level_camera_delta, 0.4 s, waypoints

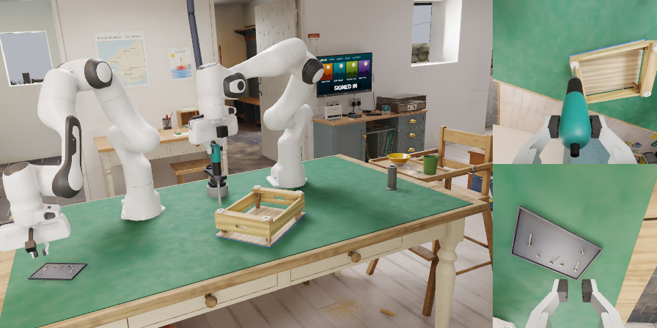R -685 571 1164, 4 100 4, -94 4 -34, 17. L -127 323 1381, 0 100 0, 68 0 74, 35. Camera 650, -2 27 96, 100 6 0

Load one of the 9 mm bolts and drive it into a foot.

R491526496498496503496 L500499500500500500490
